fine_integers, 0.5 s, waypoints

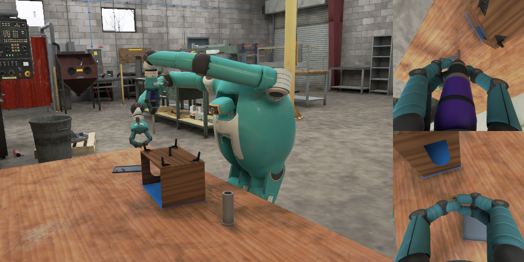R 441 -287 892, 22 66 -72, 93 -36 -5, 0, tips 0 -5 128, 12 5 129, -12 5 130. L 408 -203 1092, 1 -4 -100, 77 64 -2, 21, tips 0 19 144, 12 -19 146, -12 -17 146. Base. Camera 1099 1338 1319, -51 -84 -20, -85 52 -3
44062,-28717,89192,-21180,-14156,-8211,0,0,-509,12802,1151,487,12926,-1152,484,12981,40798,-20342,109153,13172,28214,-477,2053,0,1938,14432,1152,-1940,14602,-1151,-1708,14553,0,0,0

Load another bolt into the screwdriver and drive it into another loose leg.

41023,-22186,92691,-17571,-5935,-7471,0,0,-306,12701,1152,279,12923,-1152,174,12877,40785,-20319,109231,13170,28215,-468,611,0,-1002,12887,1151,558,13544,-1152,351,13574,-8,8,0
